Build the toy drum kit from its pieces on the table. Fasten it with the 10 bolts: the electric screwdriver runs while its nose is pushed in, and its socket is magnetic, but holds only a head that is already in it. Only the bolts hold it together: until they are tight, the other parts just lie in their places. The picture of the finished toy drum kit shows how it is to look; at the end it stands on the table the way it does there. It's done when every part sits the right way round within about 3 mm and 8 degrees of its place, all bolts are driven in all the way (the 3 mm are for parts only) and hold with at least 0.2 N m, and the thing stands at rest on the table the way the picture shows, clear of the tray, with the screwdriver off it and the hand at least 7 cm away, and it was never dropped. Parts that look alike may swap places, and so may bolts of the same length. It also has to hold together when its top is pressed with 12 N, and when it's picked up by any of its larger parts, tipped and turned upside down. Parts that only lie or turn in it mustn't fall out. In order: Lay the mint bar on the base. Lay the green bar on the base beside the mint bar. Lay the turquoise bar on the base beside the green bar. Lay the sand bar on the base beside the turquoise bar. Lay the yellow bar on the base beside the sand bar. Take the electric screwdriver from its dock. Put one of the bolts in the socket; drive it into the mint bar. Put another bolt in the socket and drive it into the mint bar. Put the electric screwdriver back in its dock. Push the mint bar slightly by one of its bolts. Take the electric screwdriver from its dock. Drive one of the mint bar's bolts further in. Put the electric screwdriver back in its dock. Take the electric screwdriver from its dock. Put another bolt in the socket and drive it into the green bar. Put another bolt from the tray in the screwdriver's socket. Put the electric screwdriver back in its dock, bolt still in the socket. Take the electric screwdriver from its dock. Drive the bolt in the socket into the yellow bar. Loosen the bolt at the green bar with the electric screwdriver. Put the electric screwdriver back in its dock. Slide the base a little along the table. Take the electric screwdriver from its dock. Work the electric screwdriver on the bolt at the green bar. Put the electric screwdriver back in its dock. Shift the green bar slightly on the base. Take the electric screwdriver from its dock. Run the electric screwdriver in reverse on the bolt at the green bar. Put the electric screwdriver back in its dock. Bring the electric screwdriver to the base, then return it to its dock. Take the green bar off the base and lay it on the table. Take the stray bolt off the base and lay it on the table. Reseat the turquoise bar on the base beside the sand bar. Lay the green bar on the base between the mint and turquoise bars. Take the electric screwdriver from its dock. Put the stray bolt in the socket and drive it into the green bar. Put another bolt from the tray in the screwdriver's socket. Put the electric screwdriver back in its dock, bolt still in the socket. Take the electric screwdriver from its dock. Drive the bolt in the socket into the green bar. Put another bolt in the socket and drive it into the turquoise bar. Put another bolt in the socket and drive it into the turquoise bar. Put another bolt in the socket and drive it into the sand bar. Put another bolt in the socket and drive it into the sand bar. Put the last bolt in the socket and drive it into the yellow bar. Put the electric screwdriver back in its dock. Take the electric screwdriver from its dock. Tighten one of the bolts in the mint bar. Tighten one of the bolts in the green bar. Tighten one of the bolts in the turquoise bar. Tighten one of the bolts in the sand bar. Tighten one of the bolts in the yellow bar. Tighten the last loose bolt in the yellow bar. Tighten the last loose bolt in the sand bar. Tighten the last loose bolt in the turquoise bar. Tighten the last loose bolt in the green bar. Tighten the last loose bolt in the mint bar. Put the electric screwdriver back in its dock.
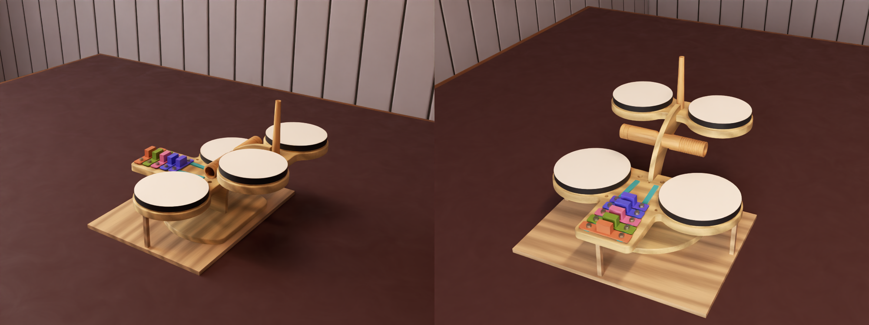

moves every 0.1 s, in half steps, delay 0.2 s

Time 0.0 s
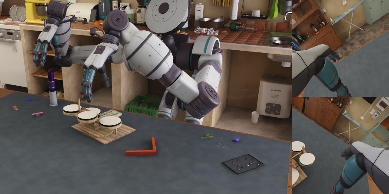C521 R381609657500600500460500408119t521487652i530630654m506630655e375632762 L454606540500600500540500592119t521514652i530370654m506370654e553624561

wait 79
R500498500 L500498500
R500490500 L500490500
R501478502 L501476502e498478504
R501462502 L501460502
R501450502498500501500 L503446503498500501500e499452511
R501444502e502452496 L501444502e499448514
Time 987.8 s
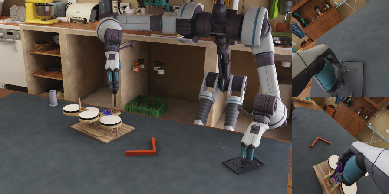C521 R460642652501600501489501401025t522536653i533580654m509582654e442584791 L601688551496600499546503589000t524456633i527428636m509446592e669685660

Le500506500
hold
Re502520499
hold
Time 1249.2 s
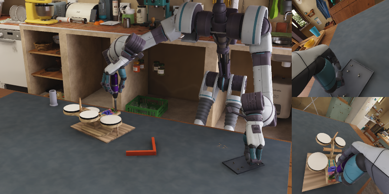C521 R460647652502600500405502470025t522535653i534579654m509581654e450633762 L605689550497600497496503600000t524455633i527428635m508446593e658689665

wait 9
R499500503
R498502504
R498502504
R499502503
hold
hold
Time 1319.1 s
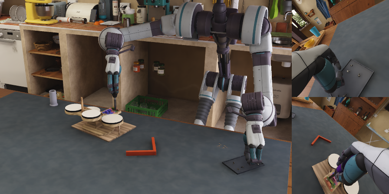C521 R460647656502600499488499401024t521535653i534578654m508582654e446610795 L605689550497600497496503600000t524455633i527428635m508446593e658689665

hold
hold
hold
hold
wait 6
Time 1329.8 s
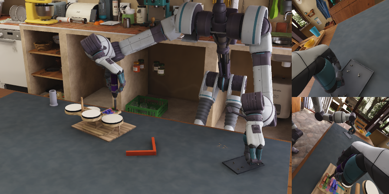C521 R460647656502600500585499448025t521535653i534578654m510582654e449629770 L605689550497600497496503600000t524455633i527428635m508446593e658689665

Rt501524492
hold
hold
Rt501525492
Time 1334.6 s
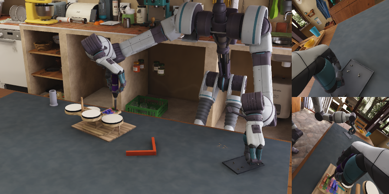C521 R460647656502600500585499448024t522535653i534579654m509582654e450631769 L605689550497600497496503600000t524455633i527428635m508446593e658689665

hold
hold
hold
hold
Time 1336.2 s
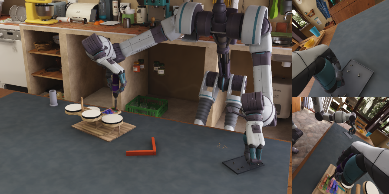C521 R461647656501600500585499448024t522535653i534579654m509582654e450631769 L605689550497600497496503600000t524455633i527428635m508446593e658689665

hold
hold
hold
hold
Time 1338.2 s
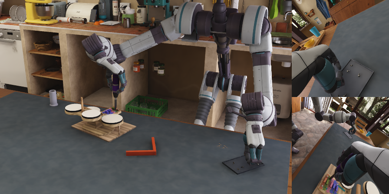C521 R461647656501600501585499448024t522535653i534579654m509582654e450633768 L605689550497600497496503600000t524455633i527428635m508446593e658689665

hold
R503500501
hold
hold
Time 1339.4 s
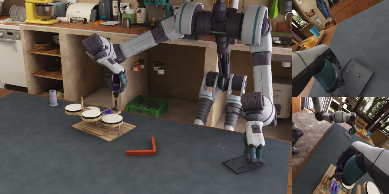C521 R461647657501600501585500448024t522535653i534579654m509582654e450633768 L605689550497600497496503600000t524455633i527428635m508446593e658689665

Re504510495
hold
R502500499
hold
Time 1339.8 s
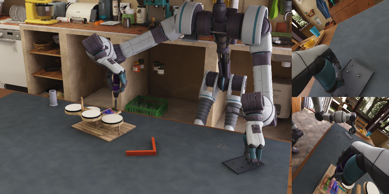C521 R462647657501600501585499448024t522536653i534579654m509582654e451634768 L605689550497600497496503600000t524455633i527428635m508446593e658689665

hold
hold
Rm499484493
hold
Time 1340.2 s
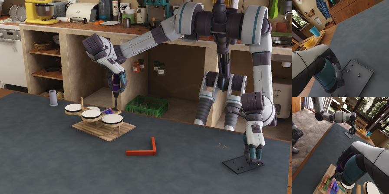C521 R462647657501600501585500448024t522536653i534579654m509582654e451634768 L605689550497600497496503600000t524455633i527428635m508446593e658689665

hold
hold
hold
hold
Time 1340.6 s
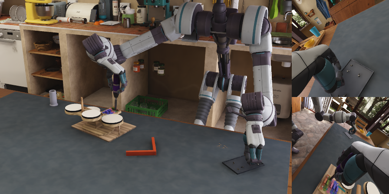C521 R462647657501600501585500448024t522536653i534579654m509582654e451634768 L605689550497600497496503600000t524455633i527428635m508446593e658689665

hold
R503500501
hold
hold
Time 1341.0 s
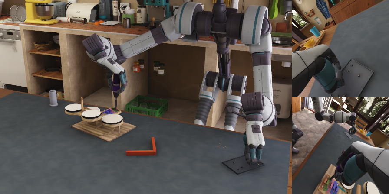C521 R462647657501600501585500448024t522536653i534579654m509582654e451634768 L605689550497600497496503600000t524455633i527428635m508446593e658689665

R503498501
R503500501
R503500501
R502500499499508498500
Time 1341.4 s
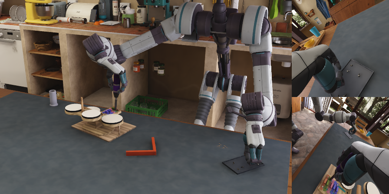C521 R462647657501600501585500448024t522536653i534579654m509582654e451634768 L605689550497600497496503600000t524455633i527428635m508446593e658689665

R501500497499520498500
R501498497499526498500
R502498496499528498500
R502500496499530498500
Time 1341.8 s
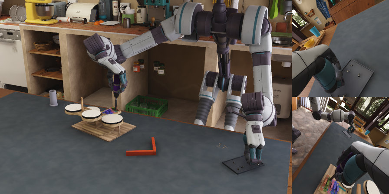C521 R462647656501600501580500440024t522536653i534579654m509582654e451634771 L605689550497600497496503600000t524455633i527428635m508446593e658689665

R503500498499530498500
R503500498499528498500
R503500498497528499500
R502500499497528499500
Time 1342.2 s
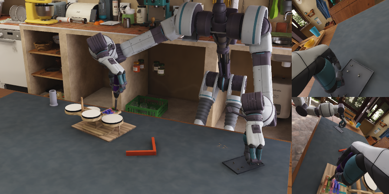C521 R462647656501600501565500424024t521536653i534579654m509582654e451633776 L605689550497600497496503600000t524455633i527428635m508446593e658689665

R500500500499530498500
R499498498499530498500
R499500498499528498500
R501500497499528498500
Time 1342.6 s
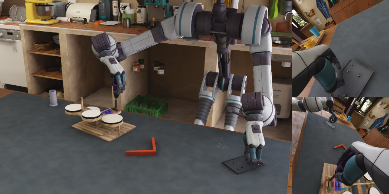C521 R462647656502600501548500412024t521536653i534579654m509582654e451632782 L605689550497600497496503600000t524455633i527428635m508446593e658689665

R501500497499528498500
R500500496498530501500t503525492
R501500497498530501500
R503500498500528500500
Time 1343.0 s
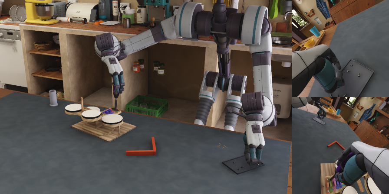C521 R462647655502600500529499404024t521536653i534579654m509582654e452631785 L605689550497600497496503600000t524455633i527428635m508446593e658689665

R502500499499528498500
R499500498499528498500
R500500500500528500500
R499500498500530500500
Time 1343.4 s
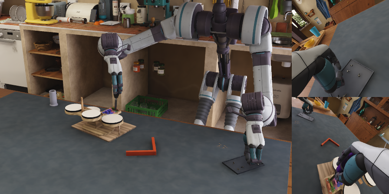C521 R462647655502600499506499400024t521536653i534579654m509582654e452631787 L605689550497600497496503600000t524455633i527428635m508446593e658689665

R499500498498530501500
R499500498500528500500
R499500498500528500500
R500500496500530500500
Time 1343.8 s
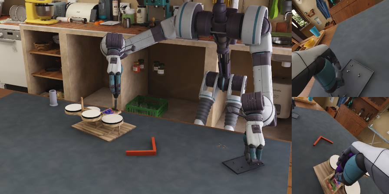C521 R462647654501600499487499401024t521536653i534579654m509582654e453632787 L605689550497600497496503600000t524455633i527428635m508446593e658689665

R501500497500530500500
R501500497500528500500
R500500500500528500500
R500500500500528500500
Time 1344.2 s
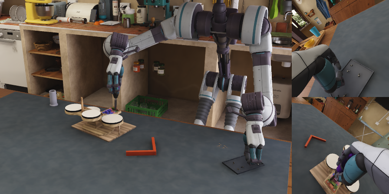C521 R462647654501600499466499406024t521536653i534579654m509582654e453634785 L605689550497600497496503600000t524455633i527428635m508446593e658689665

R499500498500528500500i498489497
R499500498500530500500
R499500498500530500500
R500502500500520500500
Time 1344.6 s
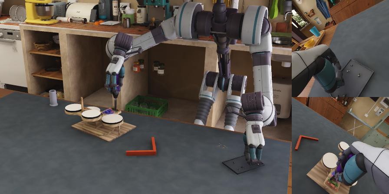C521 R461647654501600498448499415024t521536653i534578654m509582654e454637781 L605689550497600497496503600000t524455633i527428635m508446593e658689665

Ri498490497
R500500500t502524493
hold
hold
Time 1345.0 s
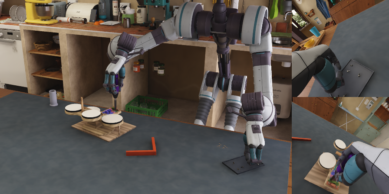C521 R461647653500600498438498422024t521536653i534578654m509582654e455639779 L605689550497600497496503600000t524455633i527428635m508446593e658689665

Rm499485494
hold
Rt502523493m500485494e497494499
hold
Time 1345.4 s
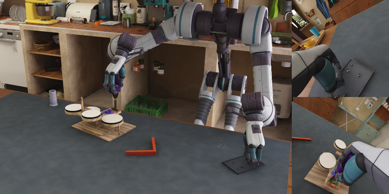C521 R461647653501600498438499421024t521535653i533578654m508582654e455639779 L605689550497600497496503600000t524455633i527428635m508446593e658689665

R500500500500502500500
hold
hold
hold
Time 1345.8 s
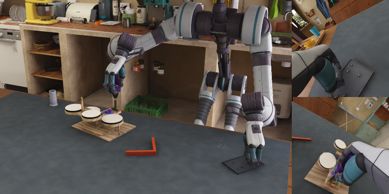C521 R461647653500600498437499422024t521535653i533578654m509582654e454638779 L605689550497600497496503600000t524455633i527428635m508446593e658689665

Ri498491497
hold
hold
hold
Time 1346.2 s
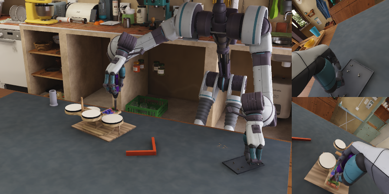C521 R461647653500600498438499422025t521535653i533579654m509582654e454638779 L605689550497600497496503600000t524455633i527428635m508446593e658689665

Ri499490497
hold
hold
hold
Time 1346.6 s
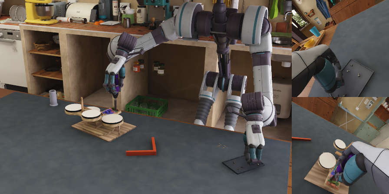C521 R461647653500600498438499422024t521535653i534578654m509582654e454638779 L605689550497600497496503600000t524455633i527428635m508446593e658689665

hold
hold
hold
hold
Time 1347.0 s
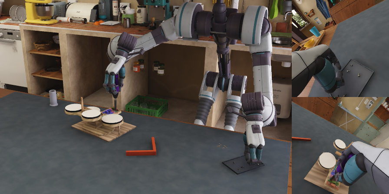C521 R461647653500600498437499422024t521535653i534578654m509582654e454638779 L605689550497600497496503600000t524455633i527428635m508446593e658689665

hold
hold
hold
hold
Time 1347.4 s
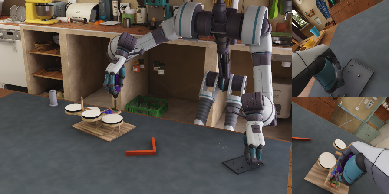C521 R461647653500600498437499422024t521535653i534578654m509582654e454638779 L605689550497600497496503600000t524455633i527428635m508446593e658689665

hold
hold
hold
hold
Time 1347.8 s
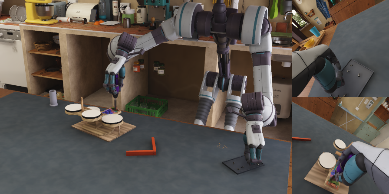C521 R461647653500600498437499422024t521535653i534578654m509582654e454638779 L605689550497600497496503600000t524455633i527428635m508446593e658689665

hold
hold
hold
hold
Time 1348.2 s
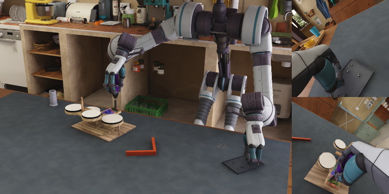C521 R461647653500600498437499422024t521535653i534578654m509582654e454638779 L605689550497600497496503600000t524455633i527428635m508446593e658689665

hold
hold
hold
Rt503523493
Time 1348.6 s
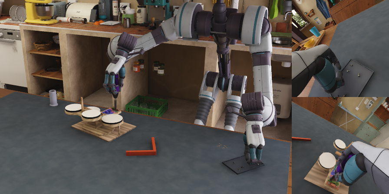C521 R461647653500600498437499422024t521535653i534578654m509582654e454638779 L605689550497600497496503600000t524455633i527428635m508446593e658689665

hold
hold
hold
Rt502523493
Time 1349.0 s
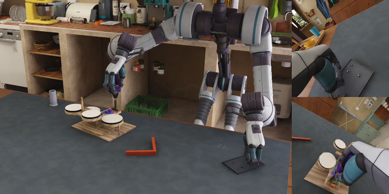C521 R461647653500600498438499422024t522535653i534578654m509582654e454638779 L605689550497600497496503600000t524455633i527428635m508446593e658689665

hold
hold
hold
hold
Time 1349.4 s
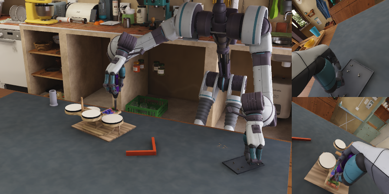C521 R461647653500600498438499422024t522535653i534578654m509582654e454638779 L605689550497600497496503600000t524455633i527428635m508446593e658689665

hold
hold
hold
hold
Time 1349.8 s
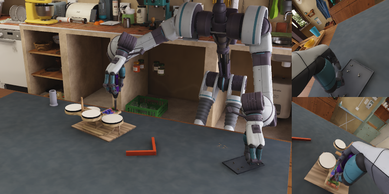C521 R461647653500600498438499422024t522535653i534578654m509582654e454638779 L605689550497600497496503600000t524455633i527428635m508446593e658689665

hold
hold
hold
hold
